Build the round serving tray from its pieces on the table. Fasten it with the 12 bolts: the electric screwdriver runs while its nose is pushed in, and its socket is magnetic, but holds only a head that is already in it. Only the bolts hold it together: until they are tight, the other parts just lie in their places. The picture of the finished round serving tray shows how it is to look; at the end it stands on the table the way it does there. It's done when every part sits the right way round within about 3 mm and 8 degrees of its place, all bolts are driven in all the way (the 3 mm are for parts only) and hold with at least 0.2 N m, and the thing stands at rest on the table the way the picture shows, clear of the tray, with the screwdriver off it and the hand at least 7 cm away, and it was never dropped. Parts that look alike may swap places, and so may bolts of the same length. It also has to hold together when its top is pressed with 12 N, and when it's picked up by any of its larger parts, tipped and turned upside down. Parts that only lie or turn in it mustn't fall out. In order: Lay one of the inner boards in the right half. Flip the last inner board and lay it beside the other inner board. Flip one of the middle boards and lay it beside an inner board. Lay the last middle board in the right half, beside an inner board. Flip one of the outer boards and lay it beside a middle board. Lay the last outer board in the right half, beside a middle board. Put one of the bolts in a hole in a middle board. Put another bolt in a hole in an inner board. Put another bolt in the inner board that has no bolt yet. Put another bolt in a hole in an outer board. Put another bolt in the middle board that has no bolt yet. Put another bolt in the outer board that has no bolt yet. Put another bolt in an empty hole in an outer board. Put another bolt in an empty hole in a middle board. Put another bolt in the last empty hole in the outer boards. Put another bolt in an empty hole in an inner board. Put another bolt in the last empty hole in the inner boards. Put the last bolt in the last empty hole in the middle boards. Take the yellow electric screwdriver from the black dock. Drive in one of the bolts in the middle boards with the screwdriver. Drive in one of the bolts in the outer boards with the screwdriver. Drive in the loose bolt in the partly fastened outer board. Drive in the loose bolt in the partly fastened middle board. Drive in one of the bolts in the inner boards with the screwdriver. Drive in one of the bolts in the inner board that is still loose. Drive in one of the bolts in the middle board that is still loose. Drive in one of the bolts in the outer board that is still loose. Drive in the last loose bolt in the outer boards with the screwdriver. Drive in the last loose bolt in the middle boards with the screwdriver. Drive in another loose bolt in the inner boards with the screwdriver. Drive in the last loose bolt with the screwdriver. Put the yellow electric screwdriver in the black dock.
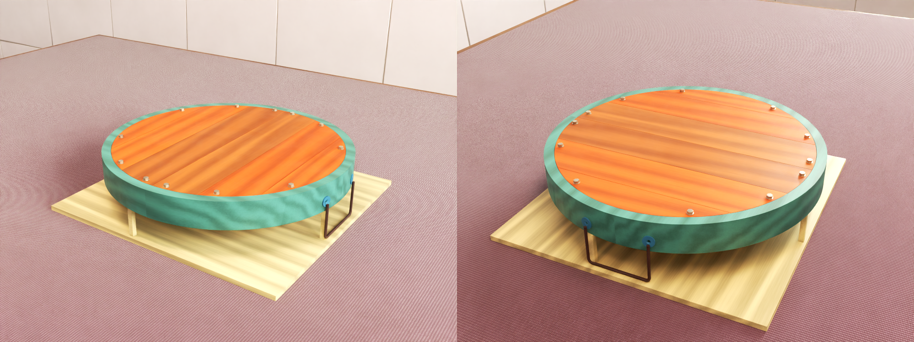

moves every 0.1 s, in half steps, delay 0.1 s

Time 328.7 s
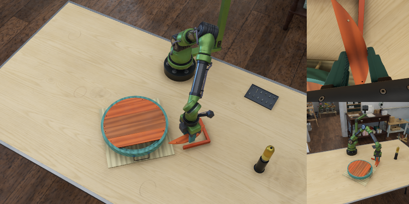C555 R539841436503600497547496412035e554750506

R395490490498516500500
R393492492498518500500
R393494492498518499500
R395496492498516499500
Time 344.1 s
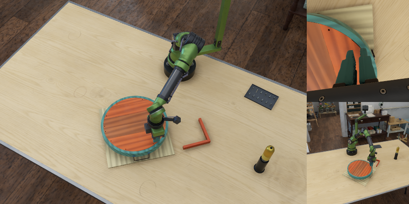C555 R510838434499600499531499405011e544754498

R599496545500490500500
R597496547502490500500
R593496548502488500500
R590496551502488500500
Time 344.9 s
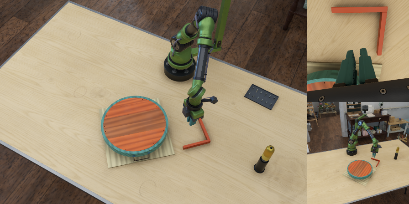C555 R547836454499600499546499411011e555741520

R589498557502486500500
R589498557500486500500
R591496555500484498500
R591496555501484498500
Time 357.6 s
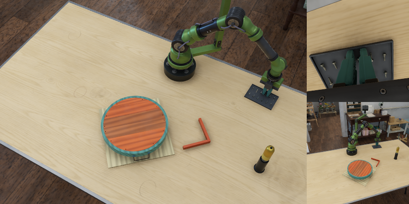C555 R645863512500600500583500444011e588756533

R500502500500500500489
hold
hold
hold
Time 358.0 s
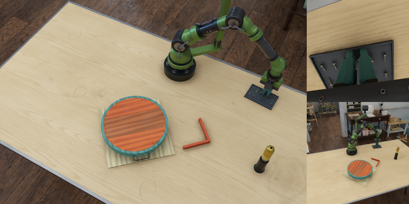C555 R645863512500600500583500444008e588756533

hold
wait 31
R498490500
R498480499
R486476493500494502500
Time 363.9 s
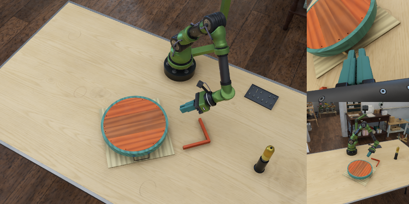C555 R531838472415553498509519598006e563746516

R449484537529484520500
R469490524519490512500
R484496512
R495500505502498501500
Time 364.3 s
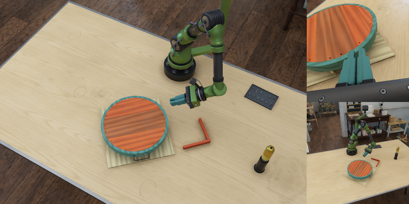C555 R521836479410543497497501600006e561744518

R497500503
hold
R498500500
R498500500
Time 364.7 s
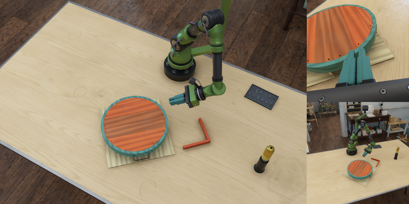C555 R520836479410542497496500600006e561744519

hold
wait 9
R498500500
R488502501
R473504500
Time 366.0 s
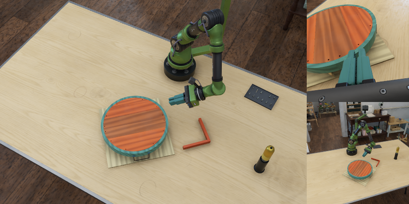C555 R520836479410542497496500600006e561744519

R454506498
R440508498
R436508497
R444506499
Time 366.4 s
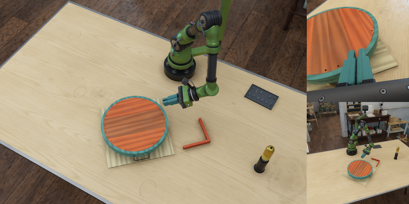C555 R511837479410542497496500600006e558744517

R465510500
R484514500
R496512499
R500508500
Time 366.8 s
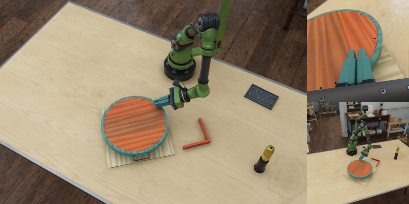C555 R503839479409542497496500600006e557745514

R500506500
hold
R498502500
hold
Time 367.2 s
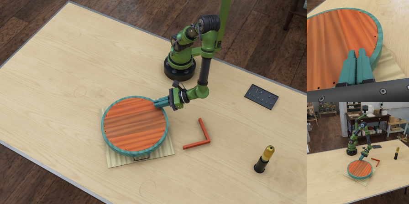C555 R503840479409542496496500600006e557746513

hold
hold
hold
R500502500
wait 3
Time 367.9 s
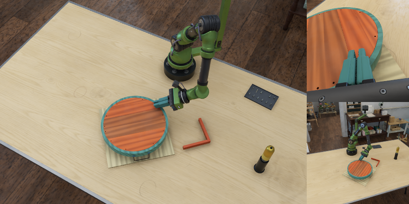C555 R503841479410542497496500600006e557746513

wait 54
R500500500500500500514
R500500500500500500505
hold
hold
hold
R500492500
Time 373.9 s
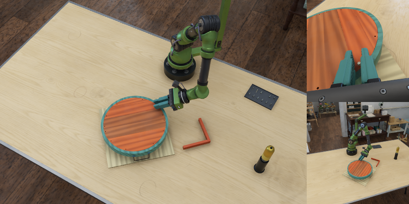C555 R503841479410542497496500600011e557746513

R501482498
R516476490503498495500
R534478478506496490500
R557486464511494485500
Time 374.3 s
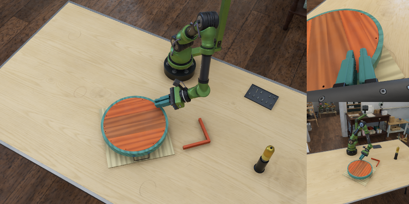C555 R506836476411546496495498600011e555743517

R580496455515492478500
R598504453518490473500
R604508461518488473500
R607512475518486473500
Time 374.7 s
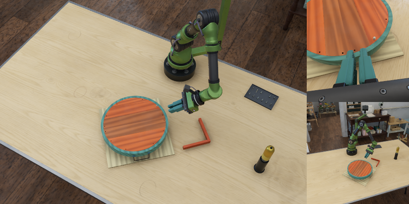C555 R523836468419559497488489599011e556743518

R612516486516486474500
R613516500516486474500
R611514511516484472500
R610516522514484472500
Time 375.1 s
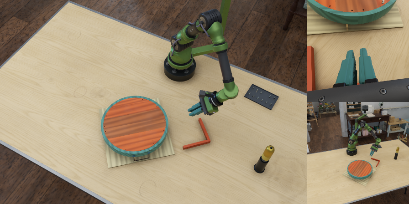C555 R546839467432574498475480595011e558744518

R608518530512484473500
R607518537512482473500
R607516543512482473500
R604514552510482473500
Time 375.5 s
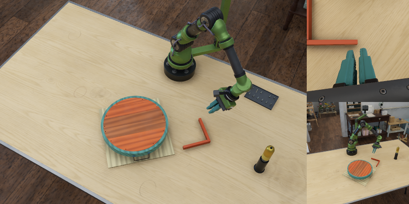C555 R570843473449586498458478588011e560743519

R601514556510482473500
R600514559510482473500
R598514557508482473500
R598512557506482472500
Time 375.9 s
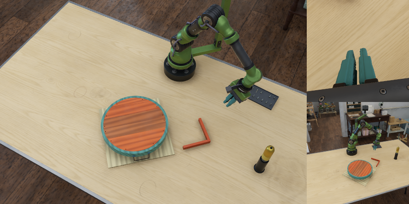C555 R591846486467594498443481580011e562743522

R598514557506482474500
R598514559506482474500
R599512563505482476500
R592510561503482477500
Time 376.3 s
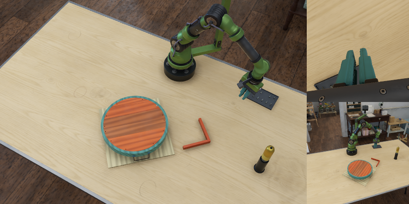C555 R612849498485599499430490571011e565744523

R585508556501484479500
R566504544502488483500
R544502529501492487500
R524502515
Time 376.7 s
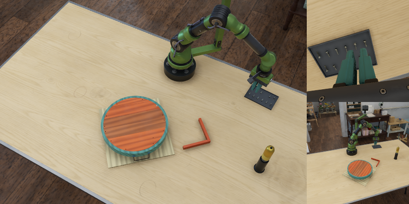C555 R628850509498600500422499563011e569745524

hold
hold
hold
R500500500
hold
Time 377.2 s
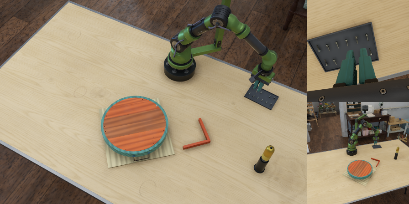C555 R630850510500600500421500562011e570746524

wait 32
R498502499
R495510495
R491520490
R486536483500502500500
R483546479500504500500
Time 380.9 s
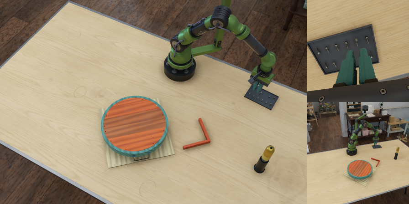C555 R629853509500600500421500562011e571747523

R487542487
R494530493
R497518497
R500510500
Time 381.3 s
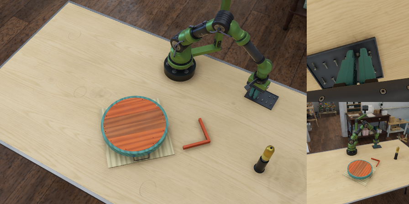C555 R627861506500600500423500563011e573749520

R500506500
R500504500
R500504500
hold
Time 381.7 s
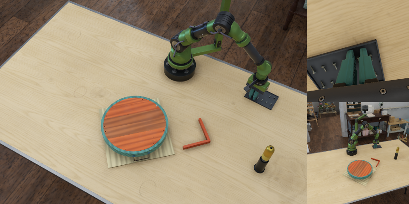C555 R627863506500600500423500563011e573750520

hold
R500500500500500500489
hold
hold
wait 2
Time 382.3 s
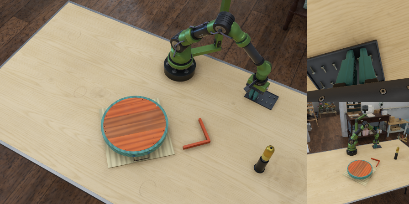C555 R627863506500600500422500563007e573750519

hold
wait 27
R500496500
R500486500
R493478497499500502500
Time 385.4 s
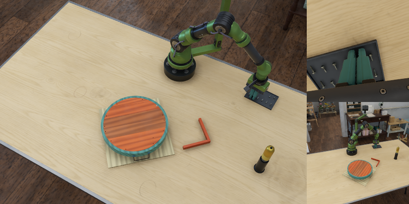C555 R627862506500600500423500563006e573750520

R477476491496502507500
R457478483493504512500
R434480472488506517500
R416482464485508522500
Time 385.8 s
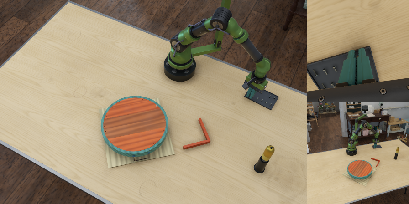C555 R620857504494600496424498565006e570747522

R405480461484510526500
R400478458482510527500
R397478456480508527500
R401478453480508527500
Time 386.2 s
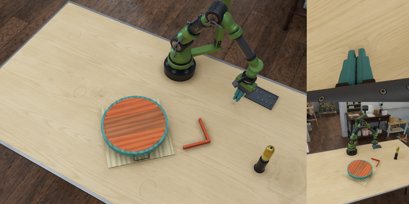C555 R600853495476596484429494570006e566743527

R409478443480510527500
R413478436480510527500
R411478437480508527500
R408480441479506525500
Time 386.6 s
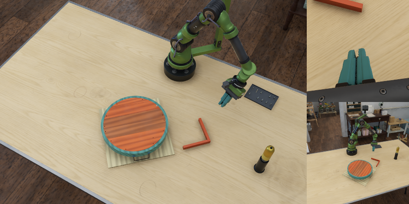C555 R580848483457586473436491576006e563741528

R408480448479506523500
R407482460480506521500
R406484483482506521500
R405484498482506521500
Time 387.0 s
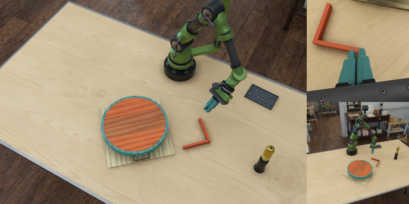C555 R558844473441571463441493581006e561740528

R402482492478506521500
R398480479476504522500
R401478470477504524500
R410478468479504523500
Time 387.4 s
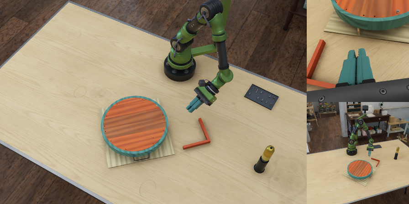C555 R537840469429554455445497583006e560740527

R430480473482504519500
R450484481487504513500
R473490490
R487496497497500503500
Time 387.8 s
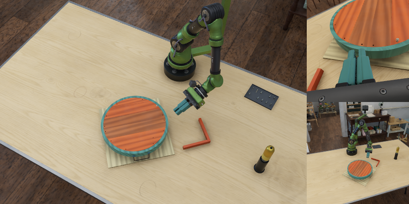C555 R526836465423542452447500585006e561742524

R494498499
R496500499
R498500499
hold
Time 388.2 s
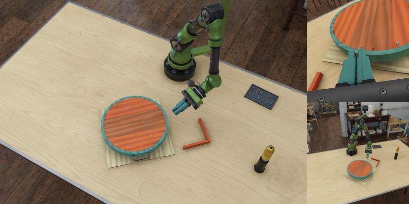C555 R525836465423542452447500585006e561742524

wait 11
R492500500
R484502502
R468506503
R452508505
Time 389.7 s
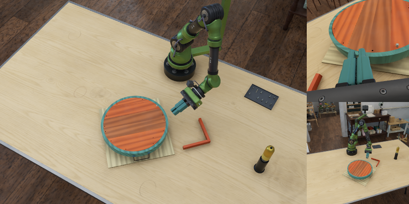C555 R523836465423542452447500585006e561742524

R448510504
R452510507
R468510505
R484512504
